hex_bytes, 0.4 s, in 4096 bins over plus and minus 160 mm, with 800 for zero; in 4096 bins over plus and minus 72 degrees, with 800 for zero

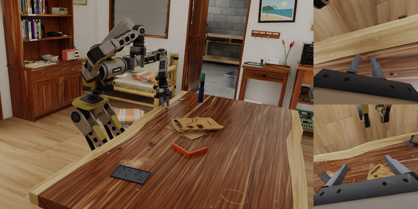R -94 325 1671, 0 100 -1, 41 1 91, 110. L 103 642 1945, 17 96 -24, 82 0 57, 32. Base. Camera 669, 2 31 95, 100 -6 0

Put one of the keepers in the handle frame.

8008008008008008000008257FD875800800800B68800800800
